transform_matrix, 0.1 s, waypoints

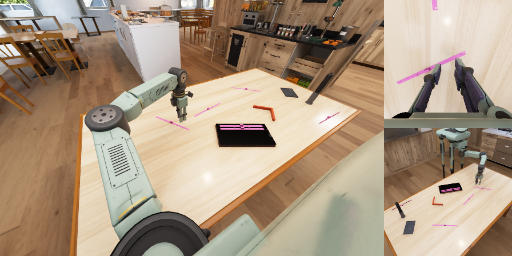R 768 -276 79, 0 0 -100, -99 -11 0, 30. Base. Head -30 45. Camera 226 -41 575, 61 -35 -71, -50 -87 0
matrix: 0.105 -0.994 -0.002 0.768 -0.994 -0.105 0.002 -0.276 -0.002 0.002 -1.000 0.079; gripper: 0.030
base: 0.000 0.000 0.000
head: -0.523 0.787

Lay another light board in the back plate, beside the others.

matrix: 0.524 -0.852 0.000 0.814 -0.852 -0.524 0.001 -0.216 -0.001 -0.001 -1.000 0.058
head: -0.516 0.787
